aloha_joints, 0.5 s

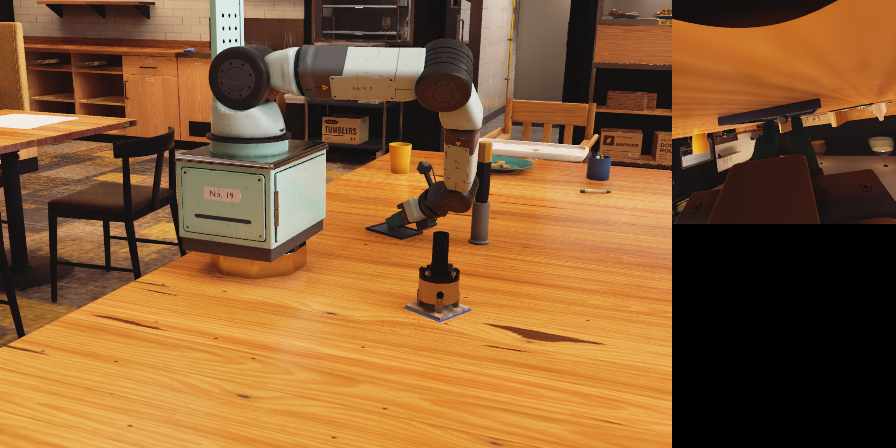R joints -7 84 39 99 12 41 45, 184 338 25, -75 43 -50, -50 -87 0, 19. Camera 705 -1314 498, -36 89 -27, 93 38 1
[-0.124, 1.460, 0.676, 1.721, 0.214, 0.713, 0.780, 0.20]

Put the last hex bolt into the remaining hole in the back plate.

[-0.126, 1.465, 0.673, 1.717, 0.213, 0.713, 0.778, 0.00]
